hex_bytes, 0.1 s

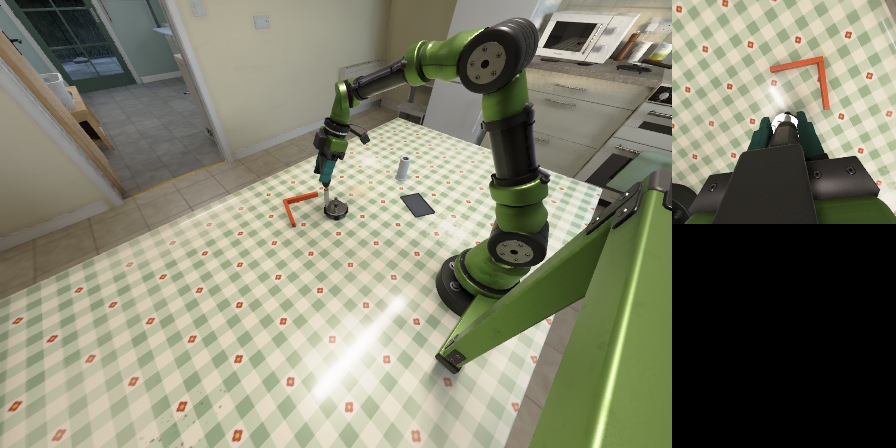R -42 381 567, -32 94 -13, -37 0 93, 36. Camera 547, 0 73 69, 100 0 0

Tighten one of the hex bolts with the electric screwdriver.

7F780081F800800800B89
